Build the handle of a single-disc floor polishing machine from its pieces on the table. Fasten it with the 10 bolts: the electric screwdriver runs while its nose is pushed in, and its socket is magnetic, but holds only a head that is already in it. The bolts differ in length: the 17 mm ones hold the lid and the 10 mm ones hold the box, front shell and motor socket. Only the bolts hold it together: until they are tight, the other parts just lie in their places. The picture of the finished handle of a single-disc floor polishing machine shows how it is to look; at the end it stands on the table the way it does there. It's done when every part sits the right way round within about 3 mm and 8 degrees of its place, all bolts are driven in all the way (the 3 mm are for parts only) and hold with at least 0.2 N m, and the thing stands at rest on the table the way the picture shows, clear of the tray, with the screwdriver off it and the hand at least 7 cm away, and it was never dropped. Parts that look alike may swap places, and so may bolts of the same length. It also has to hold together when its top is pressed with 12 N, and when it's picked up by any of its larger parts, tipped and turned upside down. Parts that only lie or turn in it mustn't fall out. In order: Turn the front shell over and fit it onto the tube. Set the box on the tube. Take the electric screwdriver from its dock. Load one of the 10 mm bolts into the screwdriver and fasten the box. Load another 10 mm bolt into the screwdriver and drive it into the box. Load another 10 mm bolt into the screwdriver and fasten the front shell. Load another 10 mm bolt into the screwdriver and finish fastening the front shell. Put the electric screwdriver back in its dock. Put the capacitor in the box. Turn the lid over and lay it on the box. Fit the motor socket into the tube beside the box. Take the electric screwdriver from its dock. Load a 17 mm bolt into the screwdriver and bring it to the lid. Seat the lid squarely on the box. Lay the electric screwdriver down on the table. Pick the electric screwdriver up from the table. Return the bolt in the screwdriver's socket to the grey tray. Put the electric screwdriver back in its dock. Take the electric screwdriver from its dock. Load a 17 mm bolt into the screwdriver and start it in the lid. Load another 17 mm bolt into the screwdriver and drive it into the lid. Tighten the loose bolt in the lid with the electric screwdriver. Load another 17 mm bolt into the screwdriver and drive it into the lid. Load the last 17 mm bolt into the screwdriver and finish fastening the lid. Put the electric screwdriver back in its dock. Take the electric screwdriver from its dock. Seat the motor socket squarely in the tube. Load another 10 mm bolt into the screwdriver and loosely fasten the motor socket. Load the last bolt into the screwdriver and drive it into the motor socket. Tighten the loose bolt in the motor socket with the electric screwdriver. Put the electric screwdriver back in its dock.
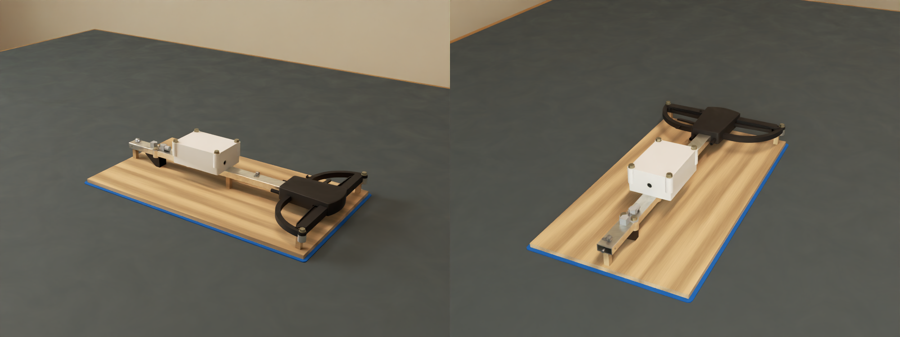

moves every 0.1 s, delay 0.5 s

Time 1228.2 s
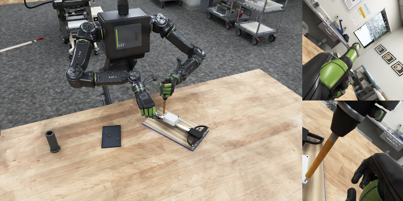C538 R501706475516596475541471413002t518534606i518560608m507544574r490540566l479539559e405668509 L504662482408489463462509592000t566405579i521461575m505468567r489469566l471455575e571679590

hold
hold
hold
hold
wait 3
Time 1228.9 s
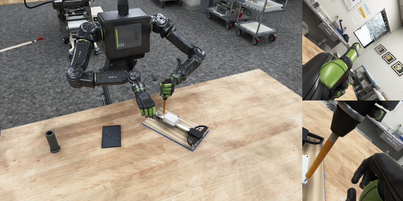C538 R501706475516596475541471413002t518534606i518560608m507544574r490540566l479539559e405668509 L504662482408489463462509592000t566405579i521461575m505468567r489469566l471455575e571679590

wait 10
L500499501
L500499500
L501500499
L500500498
L500499499
hold
hold
hold
hold
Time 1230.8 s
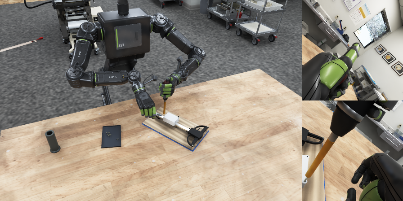C538 R501706475516596475541471413002t518534606i518560608m507544574r490540566l479539559e405668509 L504663481408489463462509592000t566405579i521461575m505468567r489469566l471455575e571678589

hold
hold
hold
hold
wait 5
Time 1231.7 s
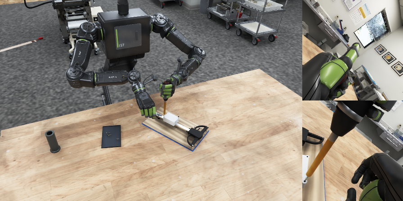C538 R501706475516596475541471413002t518534606i518560608m507544574r490540566l479539559e405668509 L504663481408489463462509592000t566405579i521461575m505468567r489469566l471455575e571678589

hold
hold
hold
hold
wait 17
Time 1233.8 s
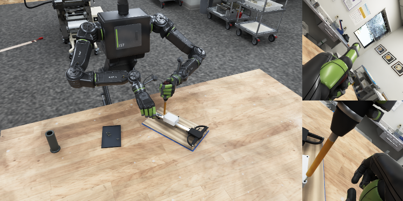C538 R501706475516596475541471413002t518534606i518560608m507544574r490540566l479539559e405668509 L504663481408489463462509592000t566405579i521461575m505468567r489469566l471455575e571678589

hold
hold
hold
hold
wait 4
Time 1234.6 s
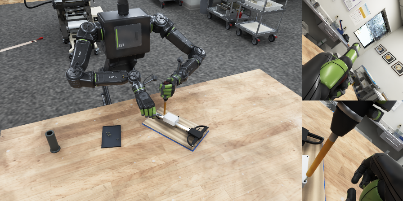C538 R501706475516596475541471413002t518534606i518560608m507544574r490540566l479539559e405668509 L504663481408489463462509592000t566405579i521461575m505468567r489469566l471455575e571678589

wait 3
L499499501
hold
L499500501
L499501501
L499502501
L499502501
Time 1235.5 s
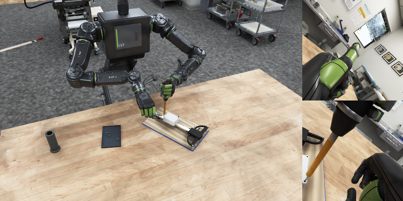C538 R501706475516596475541471413002t518534606i518560608m507544574r490540566l479539559e405668509 L504663481408489463462509592000t566405579i521461575m505468567r489469566l471455575e571678589

hold
hold
hold
hold
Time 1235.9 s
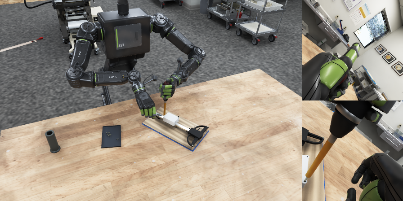C538 R501706475516596475541471413002t518534606i518560608m507544574r490540566l479539559e405668509 L504664481408489463462509592000t566405579i521461575m505468567r489469566l471455575e571679589

hold
hold
hold
hold
hold
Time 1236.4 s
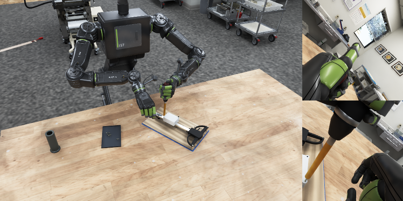C538 R501706475516596475541471413002t518534606i518560608m507544574r490540566l479539559e405668509 L504664481408489463462509592000t566405579i521461575m505468567r489469566l471455575e571679589

hold
hold
hold
L499500501
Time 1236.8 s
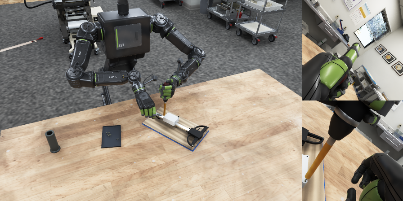C538 R501706475516596475541471413002t518534606i518560608m507544574r490540566l479539559e405668509 L504664481408489463462509592000t566405579i521461575m505468567r489469566l471455575e571679589

hold
L499501501
L499501502
L499502502
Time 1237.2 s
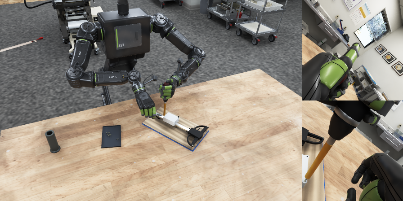C538 R501706475516596475541471413002t518534606i518560608m507544574r490540566l479539559e405668509 L504664481408489463462509592000t566405579i521461575m505468567r489469566l471455575e571679589

L499502501
L499502501
hold
Lr500499496
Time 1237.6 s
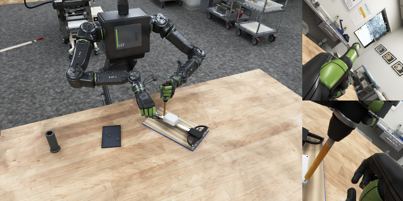C538 R501706475516596475541471413002t518534606i518560608m507544574r490540566l479539559e405668509 L504666481408489463462509592000t566405579i521461575m505468567r489469566l471455575e571679590

hold
hold
hold
hold
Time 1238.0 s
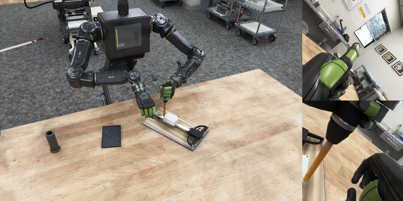C538 R501706475516596475541471413002t518534606i518560608m507544574r490540566l479539559e405668509 L504666482408490463462509592000t566405579i521461575m505468567r489469566l471455575e570680590

hold
hold
hold
hold
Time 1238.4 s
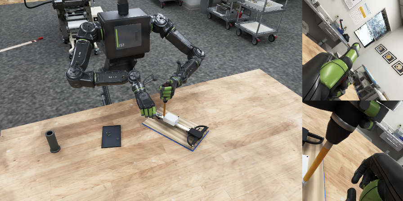C538 R501706475516596475541471413002t518534606i518560608m507544574r490540566l479539559e405668509 L504666481408490463462509592000t566405579i521461575m505468567r489469566l471455575e570680590

hold
hold
hold
hold
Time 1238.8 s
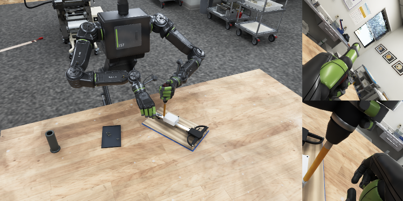C538 R501706475516596475541471413002t518534606i518560608m507544574r490540566l479539559e405668509 L504666481408490463462509592000t566405579i521461575m505468567r489469566l471455575e570680590

hold
hold
hold
hold
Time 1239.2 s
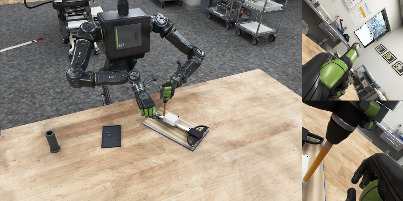C538 R501706475516596475541471413002t518534606i518560608m507544574r490540566l479539559e405668509 L504666481408490463462509592000t566405579i521461575m505468567r489469566l471455575e570680590

hold
hold
hold
hold
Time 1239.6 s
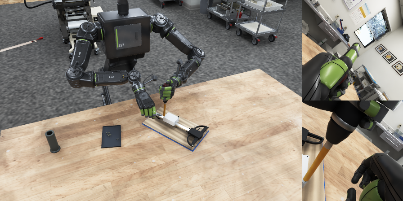C538 R501706475516596475541471413002t518534606i518560608m507544574r490540566l479539559e405668509 L504666481408490463462509592000t566405579i521461575m505468567r489469566l471455575e570680590

hold
hold
hold
hold
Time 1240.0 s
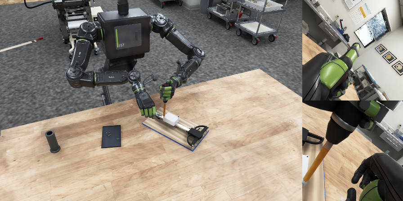C538 R501706475516596475541471413002t518534606i518560608m507544574r490540566l479539559e405668509 L504666481408490463462509592000t566405579i521461575m505468567r489469566l471455575e570680590

hold
hold
hold
hold
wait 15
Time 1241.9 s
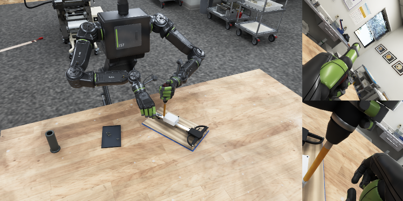C538 R501706475516596475541471413002t518534606i518560608m507544574r490540566l479539559e405668509 L504666481408490463462509592000t566405579i521461575m505468567r489469566l471455575e570680590

hold
hold
hold
L500501501
L500502501
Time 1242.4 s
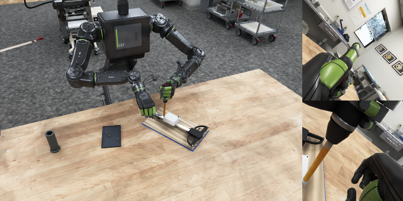C538 R501706475516596475541471413002t518534606i518560608m507544574r490540566l479539559e405668509 L504666481408490463462509592000t566405579i521461575m505468567r489469566l471455575e570680590

L500504500
L500505500
L500506500
hold
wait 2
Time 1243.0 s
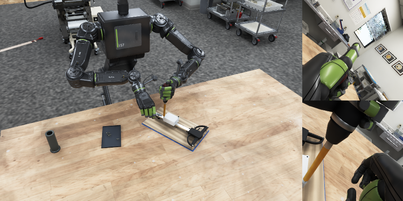C538 R501706475516596475541471413002t518534606i518560608m507544574r490540566l479539559e405668509 L504666482408490463462509592000t566405579i521461575m505468567r489469566l471455575e570680589

hold
hold
hold
hold
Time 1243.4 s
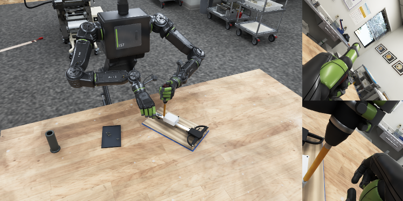C538 R500706475516596475541471413002t518534606i518560608m507544574r490540566l479539559e405668509 L504667481408490463462509592000t566405579i521461575m505468567r489469566l471455575e570680589

hold
hold
hold
hold
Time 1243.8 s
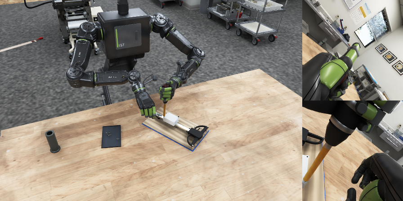C538 R501706475516596475541471413002t518534606i518560608m507544574r490540566l479539559e405668509 L504667481408490463462509592000t566405579i521461575m505468567r489469566l471455575e570680589

hold
hold
hold
hold
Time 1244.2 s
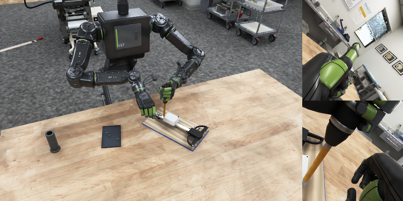C538 R501706475516596475541471413002t518534606i518560608m507544574r490540566l479539559e405668509 L504667481408490463462509592000t566405579i521461575m505468567r489469566l471455575e570680589

hold
hold
hold
hold
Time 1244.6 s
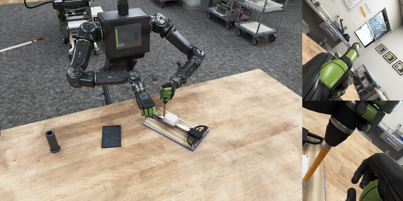C538 R501706475516596475541471413002t518534606i518560608m507544574r490540566l479539559e405668509 L504667481408490463462509592000t566405579i521461575m505468567r489469566l471455575e570680589

L500504501
L500505501
hold
hold
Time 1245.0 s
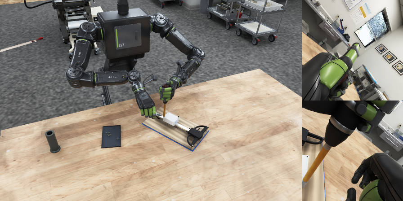C538 R501706475516596475541471413002t518534606i518560608m507544574r490540566l479539559e405668509 L504667481408490463462509592000t566405579i521461575m505468567r489469566l471455575e570680589

hold
L501504501
hold
hold
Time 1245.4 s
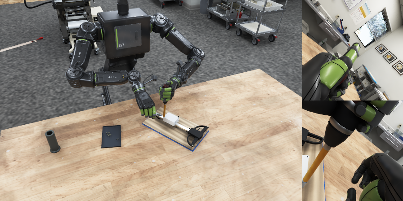C538 R501706475516596475541471413002t518534606i518560608m507544574r490540566l479539559e405668509 L504668481408490463462509592000t566405579i521461575m505468567r489469566l471455575e570680590

hold
hold
hold
hold
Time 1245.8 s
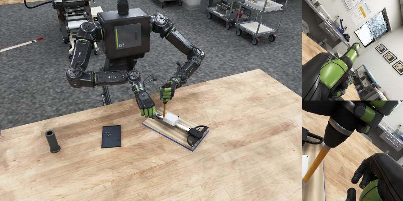C538 R500706475516596475541471413002t518534606i518560608m507544574r490540566l479539559e405668509 L504668481408490463462509592000t566405579i521461575m505468567r489469566l471455575e570680590

L500504500
hold
hold
hold
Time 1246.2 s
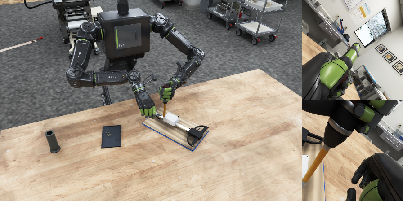C538 R500706475516596475541471413002t518534606i518560608m507544574r490540566l479539559e405668509 L504668481408490463462509592000t566405579i521461575m505468567r489469566l471455575e570680590

hold
hold
L501504501
hold
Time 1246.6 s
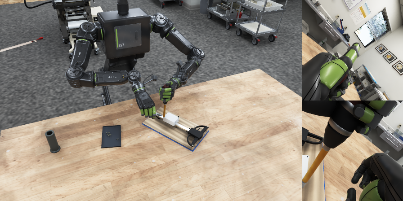C538 R501706475516596475541471413002t518534606i518560608m507544574r490540566l479539559e405668509 L504668481408490463462509592000t566405579i521461575m505468567r489469566l471455575e570680589

hold
hold
hold
hold
